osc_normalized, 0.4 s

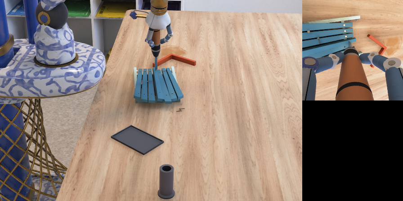R 411 144 181, -9 36 -93, 50 82 27, 29, tips 0 -25 145, 18 11 144, -17 13 144. Base. Camera 531 -1639 903, -7 87 -48, 100 8 0

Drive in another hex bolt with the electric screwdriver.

[0.000, 0.000, 0.000, 0.000, 0.000, 0.000, 0.80, 0.000, 0.000, 0.000, 0.000, 0.000, 0.000, 0.000, 0.000, 0.000, 0.000, 0.000, 0.000]
